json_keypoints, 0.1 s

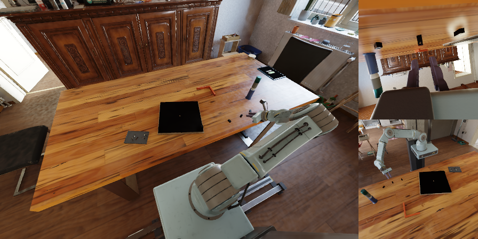R 385 -548 66, 79 22 -57, -27 96 0, 21. Base. Camera 11 155 746, 59 -25 -77, -39 -92 0
{"arm": {"points": [290.0, -574.7, 134.8, 390.4, -568.0, 66.3, 379.2, -528.4, 66.2]}, "base": [0.0, 0.0, 0.000]}

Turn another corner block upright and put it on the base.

{"arm": {"points": [291.2, -574.5, 133.9, 391.6, -567.7, 65.4, 380.4, -528.2, 65.3]}}
